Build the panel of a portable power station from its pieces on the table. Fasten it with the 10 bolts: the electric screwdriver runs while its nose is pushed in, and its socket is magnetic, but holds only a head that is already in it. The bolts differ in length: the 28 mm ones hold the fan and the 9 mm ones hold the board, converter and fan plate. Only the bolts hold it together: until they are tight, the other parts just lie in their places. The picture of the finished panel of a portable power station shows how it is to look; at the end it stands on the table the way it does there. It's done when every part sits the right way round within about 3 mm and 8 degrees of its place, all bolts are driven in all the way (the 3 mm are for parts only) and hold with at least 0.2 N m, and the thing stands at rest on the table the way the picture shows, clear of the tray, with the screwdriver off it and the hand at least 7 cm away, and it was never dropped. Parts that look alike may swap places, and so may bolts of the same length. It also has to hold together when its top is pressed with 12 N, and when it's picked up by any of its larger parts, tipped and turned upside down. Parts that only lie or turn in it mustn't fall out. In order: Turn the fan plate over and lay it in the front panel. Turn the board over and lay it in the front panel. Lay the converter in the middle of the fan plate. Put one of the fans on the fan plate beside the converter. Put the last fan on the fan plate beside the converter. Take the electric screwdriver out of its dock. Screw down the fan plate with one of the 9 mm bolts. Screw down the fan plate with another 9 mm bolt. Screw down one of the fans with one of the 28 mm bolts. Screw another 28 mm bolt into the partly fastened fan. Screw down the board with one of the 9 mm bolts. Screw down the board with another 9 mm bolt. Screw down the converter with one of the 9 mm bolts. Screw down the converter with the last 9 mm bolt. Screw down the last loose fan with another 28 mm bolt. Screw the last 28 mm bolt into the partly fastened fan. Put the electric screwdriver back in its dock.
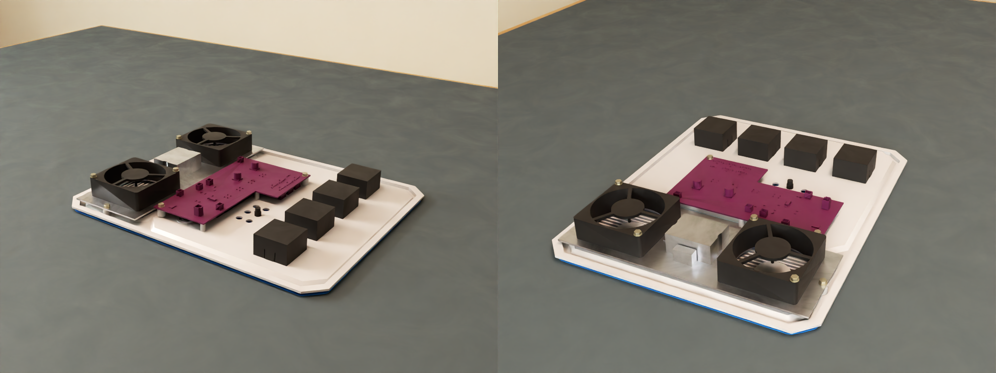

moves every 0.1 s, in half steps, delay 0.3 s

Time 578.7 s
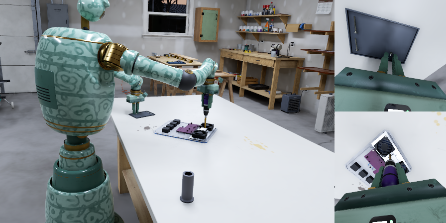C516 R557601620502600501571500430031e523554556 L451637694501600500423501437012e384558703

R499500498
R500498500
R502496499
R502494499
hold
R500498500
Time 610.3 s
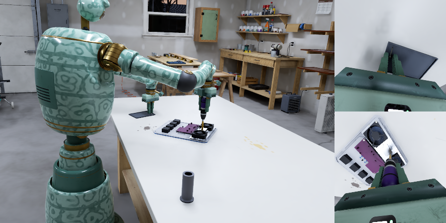C516 R552603607501600501571500430031e522552542 L475636699501600500429501430013e407559688

hold
R500506500
hold
hold
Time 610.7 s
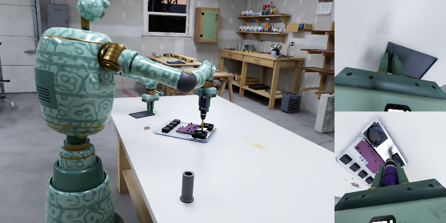C516 R552603607501600501571500430031e522553542 L475636699501600500429501430013e407559688

R499508498
hold
hold
hold
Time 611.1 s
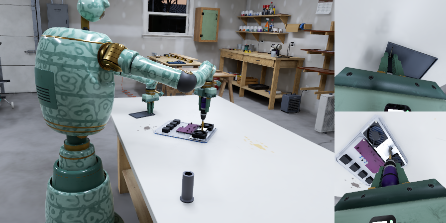C516 R552603607500600501571500430031e522553542 L475636699501600500429501430013e407559688

hold
R498508501
hold
hold
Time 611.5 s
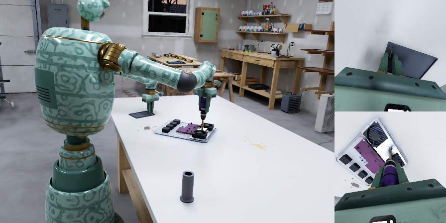C516 R552603607500600501571501430031e522553542 L475636699501600500429501430013e407559688

R499506498500500500500
R499508498
hold
hold
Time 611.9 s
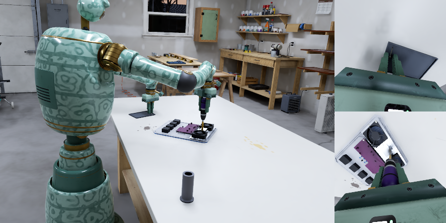C516 R552603608501600501571500430031e522553542 L475636699501600500429501430013e407559688

hold
hold
hold
R500508500
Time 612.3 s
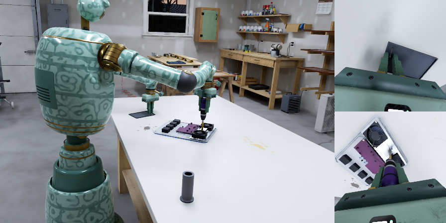C516 R552603607501600501571500430031e521553542 L475636699501600500429501430013e407559688

hold
hold
hold
hold
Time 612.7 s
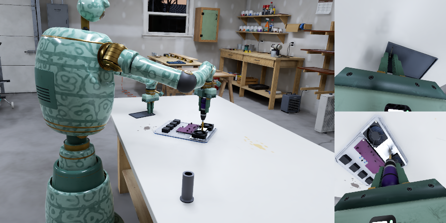C516 R552604608501600501571500430031e521553542 L475636699501600500429501430013e407559688

R499508498
hold
hold
hold
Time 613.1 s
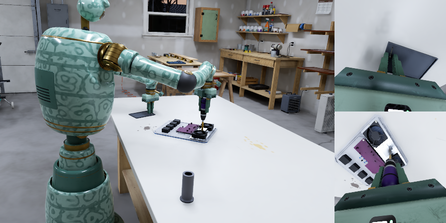C516 R552604608501600501572500431031e522553542 L475636699501600500429501430013e407559688

hold
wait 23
L500500500498500501494
R500506500
R499504498
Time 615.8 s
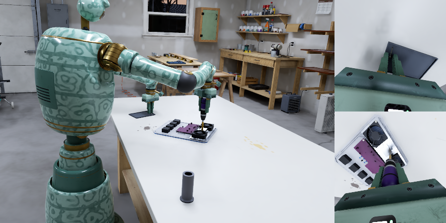C516 R552604607501600501572500430031e521553542 L475636699501600500429501430013e407559688

R499500498
R499496498
R500492500
R498486501
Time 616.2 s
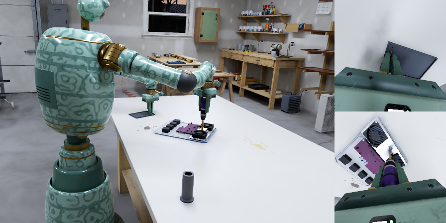C516 R552603608501600501572500430031e522553542 L475636699500600499429500430006e407559687

R498476501 L499500498
R497470499 L496498498
R497470499 L491496494
R498470501 L488496493
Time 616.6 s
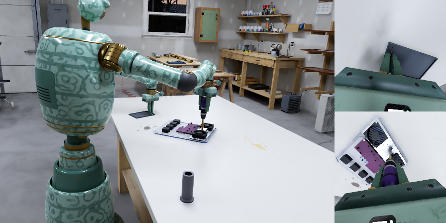C516 R552602608500600501571500430031e522552542 L476636699500600499429500430006e407559688

R500472500 L485500493
R500474500 L488502493
R499500498 L500498500
R497510499
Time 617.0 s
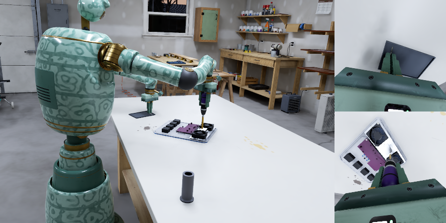C516 R552595608501600501571500430031e522550542 L474636698500600500429500430003e406558689

hold
hold
hold
hold
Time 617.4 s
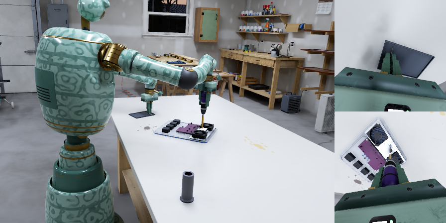C516 R552595608500600501571500430031e522549542 L474635697500600499429500430003e405558690

L500500500500500500508
hold
hold
hold
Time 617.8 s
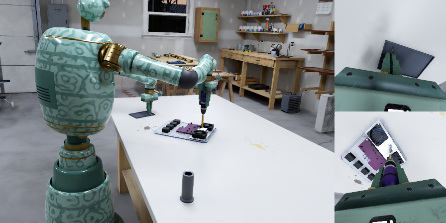C516 R552595608501600501571500430031e522549542 L474635697500600499429500430003e405558690

hold
hold
hold
hold
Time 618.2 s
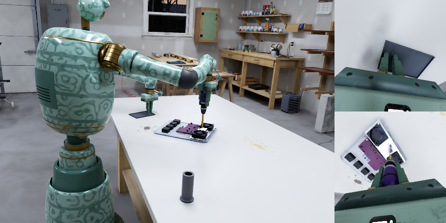C516 R552595608501600501571500430031e522549542 L474636697500600499429500430011e405558690

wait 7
L499498498
L497490499
L498482497
L496472483501504497500
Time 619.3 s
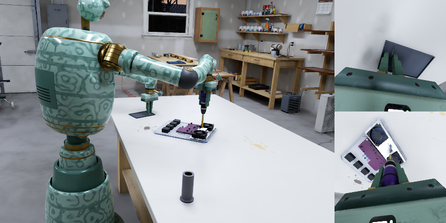C516 R552595608501600501571500430031e522549542 L474636697500600499429500430011e405558690

L493464468502510496500
L483462454504516495500
L471460447503520493500
L457456462502520496500
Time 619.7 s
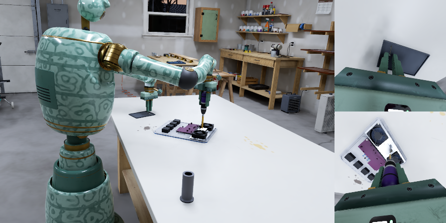C516 R552595608500600501571500430031e522549542 L473631695502600500427501431011e403557692

L448454487500518500500
L445456518496512505500
L449462539496506508500
L463474538497502507500
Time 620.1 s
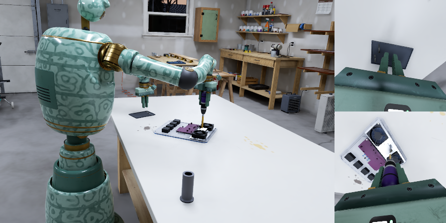C516 R552595608500600501571500430031e522549542 L466622686506600502419506442011e396552699

L475486527
L487494513499500503500
hold
L500498500
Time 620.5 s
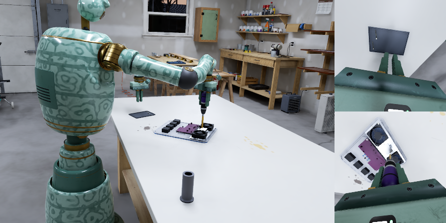C516 R552595608501600501571500430031e522549542 L457615693502600500416502445011e387547705

hold
hold
hold
hold
